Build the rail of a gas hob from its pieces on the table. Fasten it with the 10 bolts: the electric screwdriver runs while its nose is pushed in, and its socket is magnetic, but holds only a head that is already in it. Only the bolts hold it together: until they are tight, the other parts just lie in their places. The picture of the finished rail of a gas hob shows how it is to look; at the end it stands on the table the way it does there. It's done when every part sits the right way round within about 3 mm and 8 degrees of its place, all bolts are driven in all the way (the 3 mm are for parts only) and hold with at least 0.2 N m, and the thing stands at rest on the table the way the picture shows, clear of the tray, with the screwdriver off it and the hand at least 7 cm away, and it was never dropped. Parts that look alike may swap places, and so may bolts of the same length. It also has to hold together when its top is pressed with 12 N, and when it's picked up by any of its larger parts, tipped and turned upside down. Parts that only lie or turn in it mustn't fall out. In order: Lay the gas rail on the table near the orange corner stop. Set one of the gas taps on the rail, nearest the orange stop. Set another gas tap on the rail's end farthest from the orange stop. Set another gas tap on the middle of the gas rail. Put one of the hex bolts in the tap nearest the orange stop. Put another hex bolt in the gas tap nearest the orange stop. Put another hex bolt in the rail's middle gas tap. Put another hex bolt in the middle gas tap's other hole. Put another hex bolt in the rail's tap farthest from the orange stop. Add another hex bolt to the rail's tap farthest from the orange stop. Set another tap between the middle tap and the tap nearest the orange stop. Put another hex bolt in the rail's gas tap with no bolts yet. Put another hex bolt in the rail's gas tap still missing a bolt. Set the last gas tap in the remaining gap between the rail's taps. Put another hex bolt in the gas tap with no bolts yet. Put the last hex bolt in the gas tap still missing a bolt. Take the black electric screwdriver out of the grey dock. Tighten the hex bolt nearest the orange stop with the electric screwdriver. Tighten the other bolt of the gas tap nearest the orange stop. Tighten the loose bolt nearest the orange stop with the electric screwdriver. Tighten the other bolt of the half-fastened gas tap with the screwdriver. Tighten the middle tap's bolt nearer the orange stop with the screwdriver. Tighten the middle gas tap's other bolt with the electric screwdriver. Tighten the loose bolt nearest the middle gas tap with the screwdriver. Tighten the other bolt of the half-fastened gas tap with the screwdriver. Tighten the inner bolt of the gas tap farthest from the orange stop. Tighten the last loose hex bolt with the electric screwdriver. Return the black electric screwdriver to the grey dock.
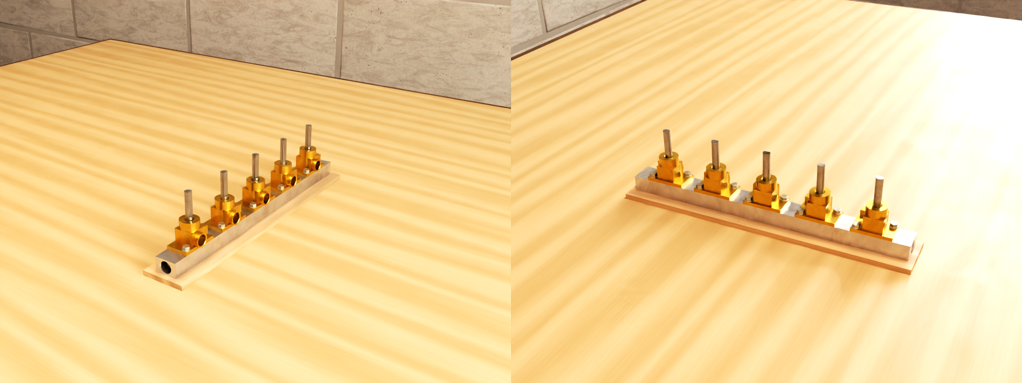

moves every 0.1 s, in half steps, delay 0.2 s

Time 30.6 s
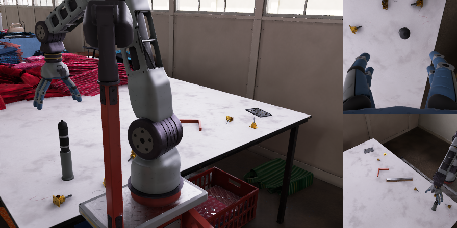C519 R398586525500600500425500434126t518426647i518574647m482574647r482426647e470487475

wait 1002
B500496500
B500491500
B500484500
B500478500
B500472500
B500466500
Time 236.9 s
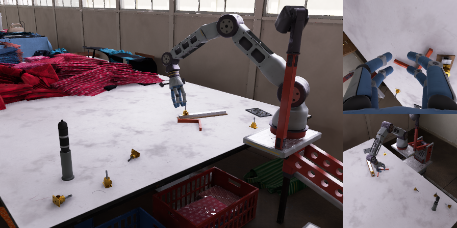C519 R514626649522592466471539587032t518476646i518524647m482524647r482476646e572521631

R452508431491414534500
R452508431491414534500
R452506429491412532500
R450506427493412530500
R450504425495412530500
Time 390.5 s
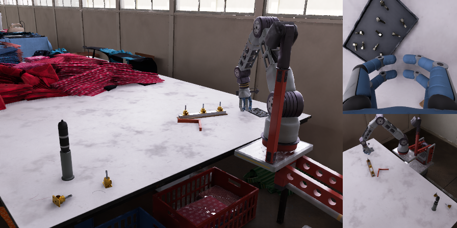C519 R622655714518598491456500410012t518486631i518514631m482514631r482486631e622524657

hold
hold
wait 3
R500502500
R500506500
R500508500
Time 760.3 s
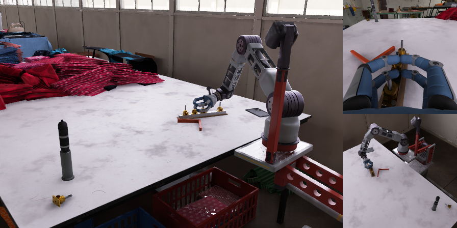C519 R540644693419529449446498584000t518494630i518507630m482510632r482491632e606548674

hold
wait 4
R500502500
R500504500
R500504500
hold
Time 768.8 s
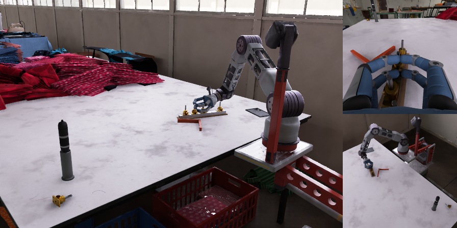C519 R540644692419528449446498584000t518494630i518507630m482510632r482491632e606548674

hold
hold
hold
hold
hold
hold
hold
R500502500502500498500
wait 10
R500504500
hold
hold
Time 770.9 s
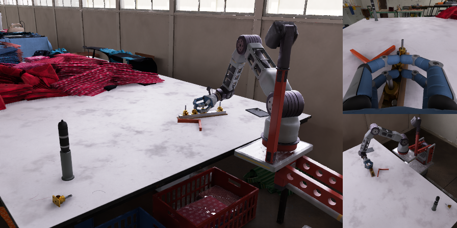C519 R540645692419530449446498584000t518494630i518507630m482510632r482491632e606548674

hold
hold
hold
hold
hold
hold
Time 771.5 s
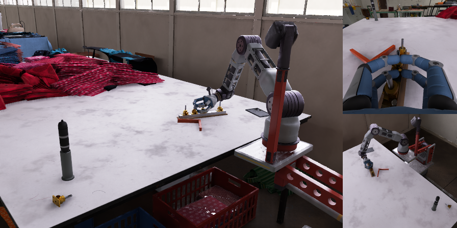C519 R540645692419530449446498584000t518494630i518507630m482510632r482491632e606548674

hold
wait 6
R500502500
hold
hold
hold
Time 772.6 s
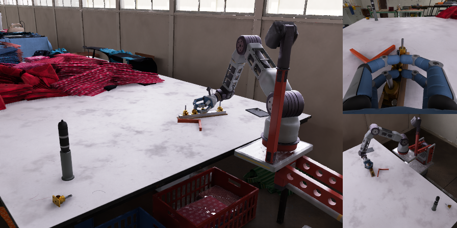C519 R540645692419530449446498584000t518494630i518507630m482510632r482491632e606548674

hold
hold
hold
hold
hold
hold
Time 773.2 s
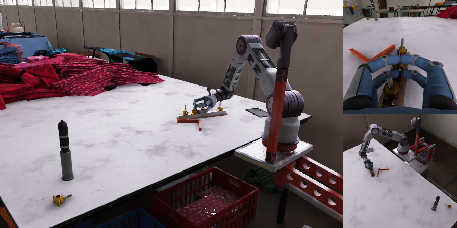C519 R540645692419530449446498584000t518494630i518507630m482510632r482491632e606548674

hold
hold
hold
hold
hold
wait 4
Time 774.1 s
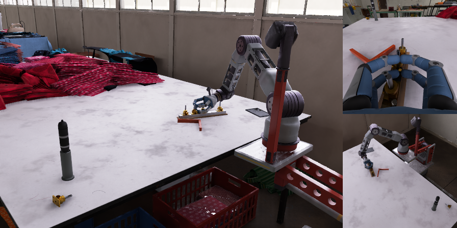C519 R540645692419530449446498584000t518494630i518507630m482510632r482491632e606548674

R500502500
R498504500502500498500
hold
Rt500500499m500496498r500503498
Rt500498500i500502500m500499498r500501498
Rt500496501i500504501m500501499r500499499
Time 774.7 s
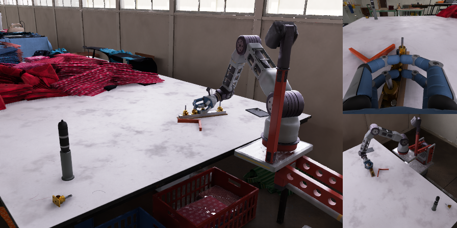C519 R540646692420531449446498584000t518494630i518507630m482510632r482491632e606548674

Rt500496501r500498499
Ri500503500m500502499
Rm500501500
R500496500
R500488500
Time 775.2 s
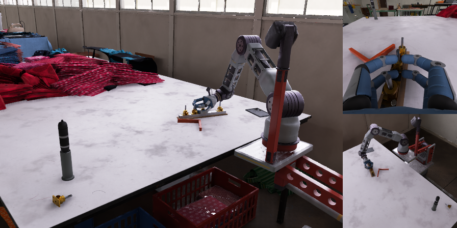C519 R540646692420531449446498584006t518489631i518511631m482511630r482489631e606548674

R500474498
R500460498
R500450500
R500448502
R500450502
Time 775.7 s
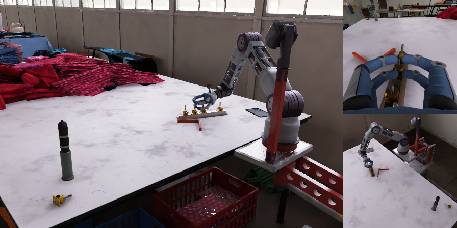C519 R540640692420531449446498584007t518489631i518512630m482512631r482489631e607544672

R500458500
R500474500
R500490500
hold
R500500500
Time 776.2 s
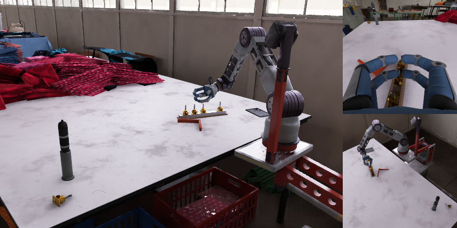C519 R540629692420531449446498584007t518489631i518512630m482512631r482489631e608537667

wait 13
R502500500t500499500i500501500m500501500r500499500
R516500504502498498500t500497500i500502500m500502500r500497500
R532500509502498496500
R552498515504496494500m500502500r500498500
R566498518506492490500i500501500
R583498524508488486500
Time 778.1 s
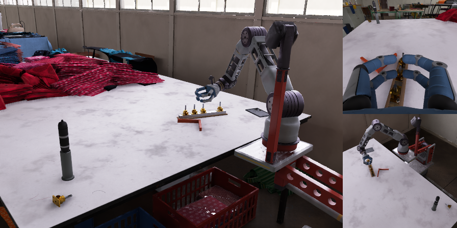C519 R545629694421533449445498584011t518486631i518513630m482513631r482486631e610537667

R593500526510486484500
R599500528512484482500
R601502528514482480500
R601502526515480478500
R599502524517480476500
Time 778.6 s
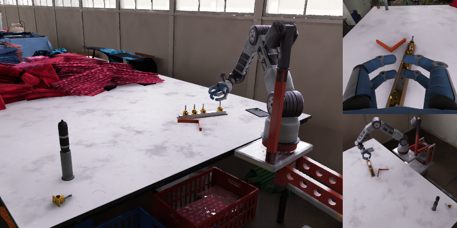C519 R569629700433548444436499576012t518486631i518514630m482514631r482486631e620535668

R599500524519480476500
R601500526523480477500
R603502524525482477500
R601504524529482477500
R601504524533482477500
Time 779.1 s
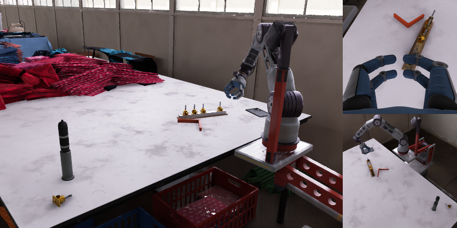C519 R597630707454570445423501564012t518486631i518514630m482514631r482486631e628532666

R599504524535482477500
R601502524536482479500
R599506524538482479500
R597512524538484479500
R593520522536486481500
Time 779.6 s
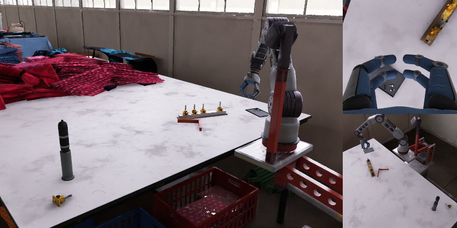C519 R625632714477590464414499552012t518486631i518514630m482514631r482486631e635524658

R572544516532486483500
R548570511528488483500
R522576505522490485500
R506568500518494490500
R498550498512496494500
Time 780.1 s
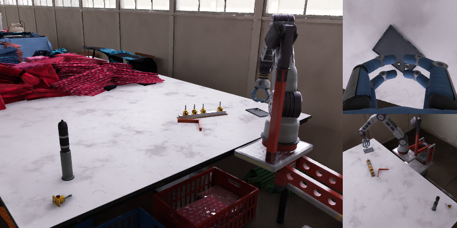C519 R644644719495599490409499540012t518486631i518514630m482514631r482486631e640520653

R498534498506498496500
R500520500
R500512502
R500506502
R500506500
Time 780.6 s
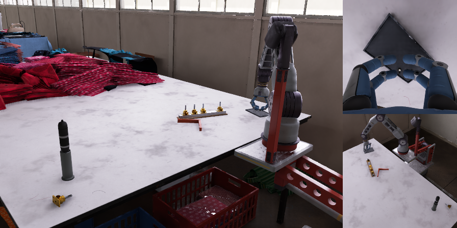C519 R645654719499600496408500538012t518486631i518514630m482514631r482486631e639523656

hold
hold
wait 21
R500504500
R500508500500502500500
R500510500
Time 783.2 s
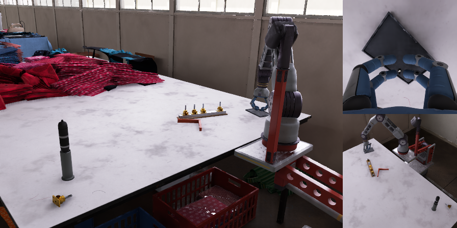C519 R645655719499600497408500538012t518486631i518514630m482514631r482486631e639523657

R500510500502502500500
hold
R500502500500502500500
hold
hold
